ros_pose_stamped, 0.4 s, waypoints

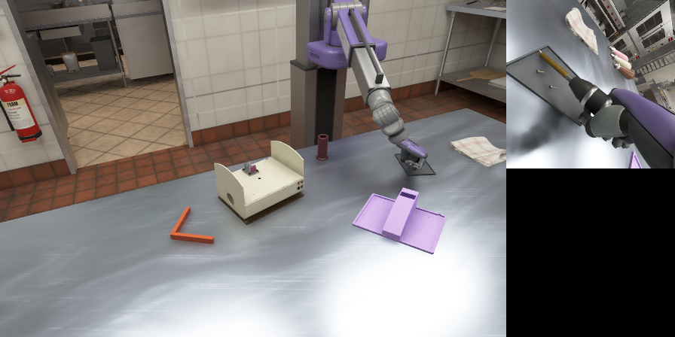R 780 -176 17, 19 -15 -97, 50 86 -4, 0, tips 36 65 102, 19 31 76, 6 29 74, -8 26 69, -19 29 64. Base. Camera 1546 -1001 711, -80 26 -53, 35 93 -6
pose: {position: {x: 0.7799, y: -0.1761, z: 0.0168}, orientation: {x: 0.257, y: 0.959, z: -0.049, w: 0.110}}
gripper: {position: 0.0000}
thumb: {thumb_x: 0.0363, thumb_y: 0.0654, thumb_z: 0.1018}
index: {index_x: 0.0190, index_y: 0.0315, index_z: 0.0763}
middle: {middle_x: 0.0056, middle_y: 0.0287, middle_z: 0.0740}
ring: {ring_x: -0.0084, ring_y: 0.0259, ring_z: 0.0686}
little: {little_x: -0.0187, little_y: 0.0290, little_z: 0.0645}
base: {forward: 0.0000, left: 0.0000, turn_left: 0.000}

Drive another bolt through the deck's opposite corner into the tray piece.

pose: {position: {x: 0.7150, y: -0.2137, z: 0.0181}, orientation: {x: 0.476, y: 0.871, z: -0.073, w: 0.096}}
thumb: {thumb_x: 0.0333, thumb_y: 0.0724, thumb_z: 0.0978}
index: {index_x: 0.0200, index_y: 0.0294, index_z: 0.0523}
middle: {middle_x: 0.0058, middle_y: 0.0282, middle_z: 0.0710}
ring: {ring_x: -0.0084, ring_y: 0.0287, ring_z: 0.0524}
little: {little_x: -0.0147, little_y: 0.0308, little_z: 0.0625}
base: {forward: -0.0001, left: 0.0000, turn_left: 0.000}
